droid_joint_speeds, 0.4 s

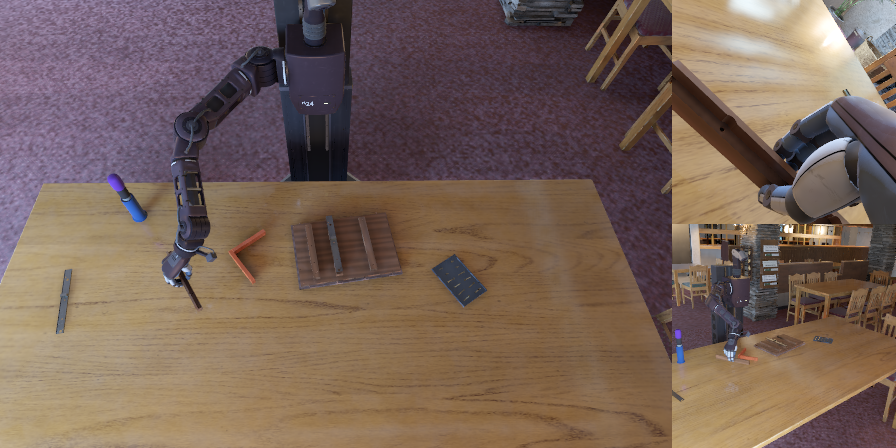R joints 91 41 -119 55 67 -57 84, 632 -406 73, 0 0 -100, 58 -81 0, 11, tips 13 26 104, 20 51 105, 5 49 106, -8 34 51, -18 34 46. Torso joints 606. Base. Camera 1145 -15 1180, -52 4 -85, 6 100 2

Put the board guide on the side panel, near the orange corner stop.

[0.10, 0.24, -0.01, 0.61, -0.25, 0.23, -0.21, 1.00, 0.000, 0.000, 0.000, 0.000, 0.000, 0.000, 0.000, 0.000, 0.000, 0.000, 0.000, 0.000, 0.000, 0.000, 0.000, 0.000, 0.000, 0.000, 0.000]
